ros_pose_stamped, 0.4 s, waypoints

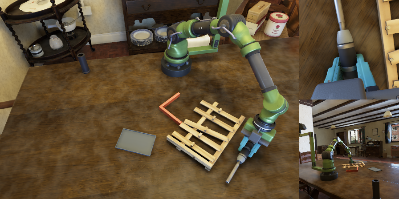R 557 148 784, 21 -23 -95, -75 -67 0, 29. Camera 884 -242 1508, -66 6 -74, 14 99 -4
pose: {position: {x: 0.5567, y: 0.1481, z: 0.7839}, orientation: {x: 0.901, y: -0.404, z: 0.143, w: 0.064}}
gripper: {position: 0.0293}

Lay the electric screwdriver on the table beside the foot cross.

pose: {position: {x: 0.5559, y: 0.1475, z: 0.7807}, orientation: {x: 0.901, y: -0.404, z: 0.144, w: 0.065}}
gripper: {position: 0.0004}
